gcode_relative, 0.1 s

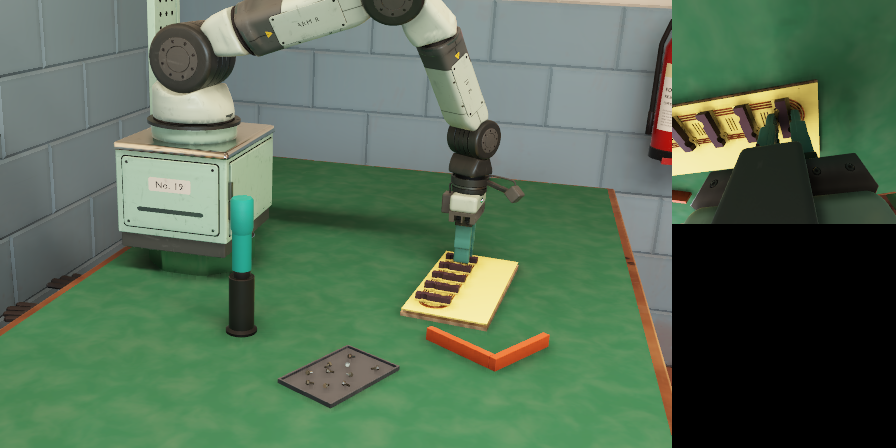R 480 109 30, 0 0 -100, 11 99 0, 21. Camera 577 -1385 552, -21 93 -31, 97 24 4

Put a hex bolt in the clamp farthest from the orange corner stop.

G91 G1 X0.0 Y-0.9 Z5.0 A0.0 B-0.5 C-0.5 S27.6
